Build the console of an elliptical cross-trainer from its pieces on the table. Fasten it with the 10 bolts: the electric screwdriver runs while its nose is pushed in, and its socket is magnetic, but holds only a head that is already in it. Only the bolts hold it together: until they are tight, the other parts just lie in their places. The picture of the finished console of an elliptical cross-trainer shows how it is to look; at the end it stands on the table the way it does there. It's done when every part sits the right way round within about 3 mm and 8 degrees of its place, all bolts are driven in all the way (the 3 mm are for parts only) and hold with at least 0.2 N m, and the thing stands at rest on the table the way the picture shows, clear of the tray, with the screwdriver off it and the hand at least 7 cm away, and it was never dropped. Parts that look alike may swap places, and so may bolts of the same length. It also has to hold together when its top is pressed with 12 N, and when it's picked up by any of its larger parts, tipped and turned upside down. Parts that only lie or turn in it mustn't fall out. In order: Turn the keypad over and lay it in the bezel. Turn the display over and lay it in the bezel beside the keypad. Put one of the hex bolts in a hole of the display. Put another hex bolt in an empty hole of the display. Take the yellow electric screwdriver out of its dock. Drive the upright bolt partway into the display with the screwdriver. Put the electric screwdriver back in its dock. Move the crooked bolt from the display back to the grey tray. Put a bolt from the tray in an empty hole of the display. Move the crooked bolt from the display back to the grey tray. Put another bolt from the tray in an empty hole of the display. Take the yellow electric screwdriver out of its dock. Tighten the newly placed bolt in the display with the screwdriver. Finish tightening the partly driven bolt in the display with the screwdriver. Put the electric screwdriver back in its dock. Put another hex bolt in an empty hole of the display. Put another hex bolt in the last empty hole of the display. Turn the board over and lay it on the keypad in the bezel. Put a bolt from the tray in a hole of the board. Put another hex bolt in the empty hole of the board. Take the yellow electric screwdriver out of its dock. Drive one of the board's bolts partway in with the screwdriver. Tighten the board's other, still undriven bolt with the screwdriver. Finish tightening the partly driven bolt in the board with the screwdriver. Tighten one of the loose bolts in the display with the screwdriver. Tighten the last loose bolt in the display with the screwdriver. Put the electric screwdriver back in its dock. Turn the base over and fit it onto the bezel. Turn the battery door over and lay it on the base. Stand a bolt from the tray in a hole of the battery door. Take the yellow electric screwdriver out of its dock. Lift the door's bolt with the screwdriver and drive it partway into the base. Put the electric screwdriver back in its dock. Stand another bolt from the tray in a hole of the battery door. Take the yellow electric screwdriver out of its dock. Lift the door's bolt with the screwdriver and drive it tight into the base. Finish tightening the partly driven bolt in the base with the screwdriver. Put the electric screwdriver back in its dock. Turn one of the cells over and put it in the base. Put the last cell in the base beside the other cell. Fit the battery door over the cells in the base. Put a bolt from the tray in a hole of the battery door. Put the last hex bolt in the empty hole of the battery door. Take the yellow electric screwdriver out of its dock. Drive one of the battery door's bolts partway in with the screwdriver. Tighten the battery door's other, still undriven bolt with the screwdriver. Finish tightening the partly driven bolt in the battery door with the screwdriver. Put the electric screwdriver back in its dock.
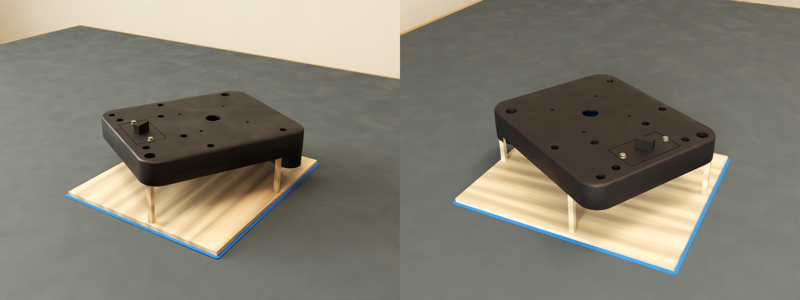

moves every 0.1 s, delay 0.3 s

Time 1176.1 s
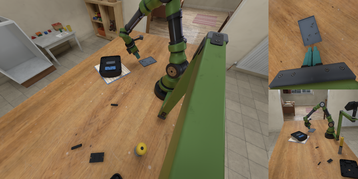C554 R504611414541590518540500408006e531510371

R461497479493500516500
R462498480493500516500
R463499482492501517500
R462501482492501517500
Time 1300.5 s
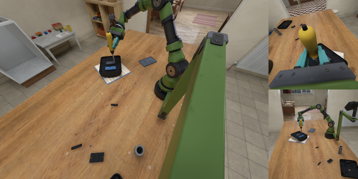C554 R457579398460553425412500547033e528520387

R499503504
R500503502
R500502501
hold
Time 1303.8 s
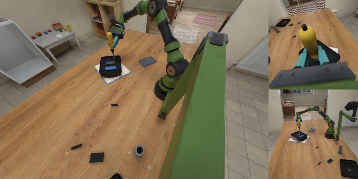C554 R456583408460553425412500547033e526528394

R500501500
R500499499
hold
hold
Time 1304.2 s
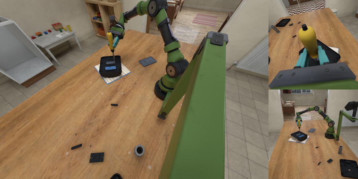C554 R456583408460553425412500547033e526528394

hold
hold
hold
hold
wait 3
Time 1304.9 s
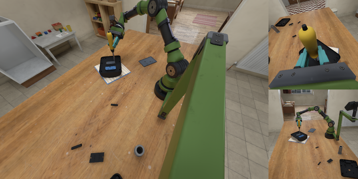C554 R456583407460553426412499547033e526527394

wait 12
R500501501
R500503501
R501505501
R501506500
hold
R501504500
hold
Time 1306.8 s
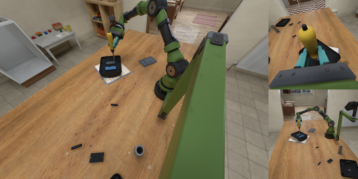C554 R456584408460553425412500547033e525528394

hold
hold
hold
hold
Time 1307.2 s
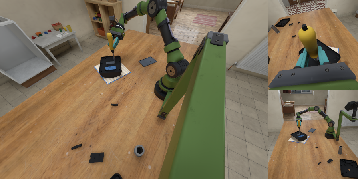C554 R456584408460553425412499547033e526528394

hold
hold
hold
hold
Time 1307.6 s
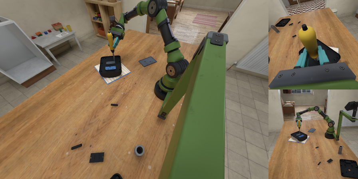C554 R456584408460553425412499547033e526528394

hold
R501501500
R500499499
R500499499
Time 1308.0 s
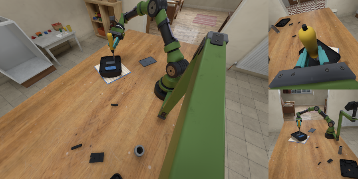C554 R456584408460553425412499547033e526528394

hold
R501499500
hold
hold
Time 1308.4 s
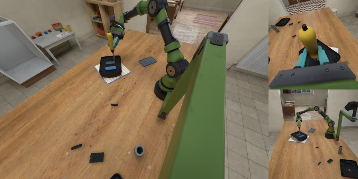C554 R456584407460553426412499547033e526527394

hold
hold
hold
hold
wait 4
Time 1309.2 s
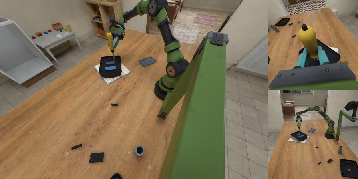C554 R456584407460553426412499547033e526527393

hold
hold
hold
hold
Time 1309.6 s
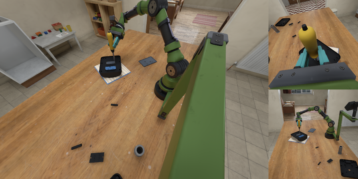C554 R456584407460553426412499547033e526527393

hold
hold
hold
hold
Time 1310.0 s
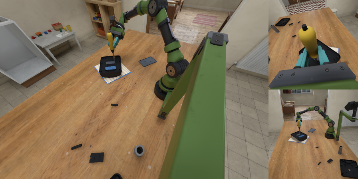C554 R456584407460553426412499547033e526527393

hold
hold
R500501500
R500503501
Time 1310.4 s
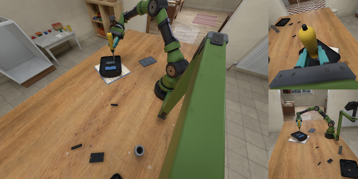C554 R456584407460553426412499547033e526527393

R501504501
R501505501
R500505500
R500505500
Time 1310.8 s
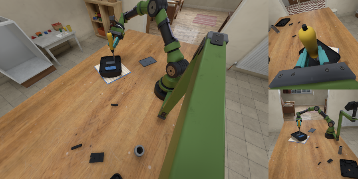C554 R456584407460553425412500547033e526527394

R501505500
hold
R501505501
hold
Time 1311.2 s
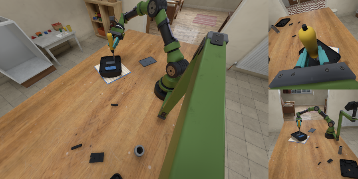C554 R456584408460553425412500547033e525528394

hold
hold
R501505500
hold
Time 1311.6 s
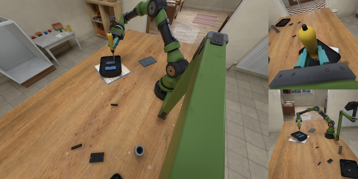C554 R456585408460552425412500547033e525528394

hold
hold
R502504500
R502505500
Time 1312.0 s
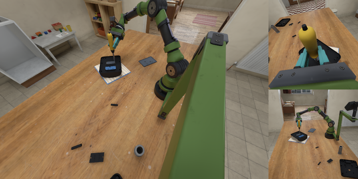C554 R456585408460552425412499547033e525528394

hold
hold
hold
R501505500
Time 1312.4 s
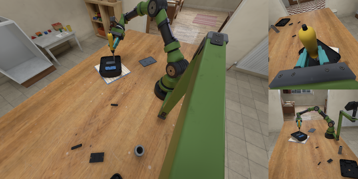C554 R456585408459552425412499547033e526528394

hold
hold
hold
hold
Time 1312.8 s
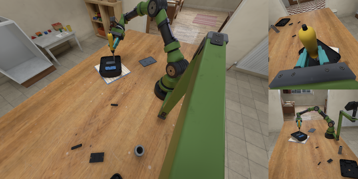C554 R456585408459552425412499547033e526528394

hold
hold
R500505501
hold
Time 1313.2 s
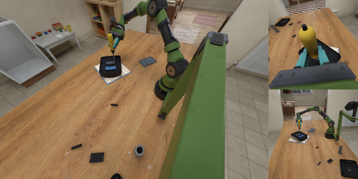C554 R456585408459552425412499547033e526528394

hold
hold
hold
hold
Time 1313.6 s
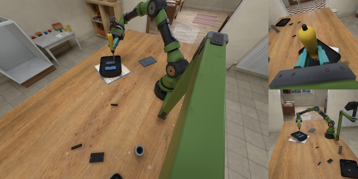C554 R456585408460552425412500547033e525528394

hold
hold
hold
hold
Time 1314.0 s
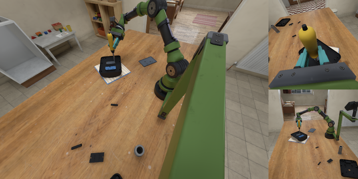C554 R456585408460552425412500547033e525528394

hold
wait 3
R501497500501498499500
R500485501500496500500
R500483501500496500500
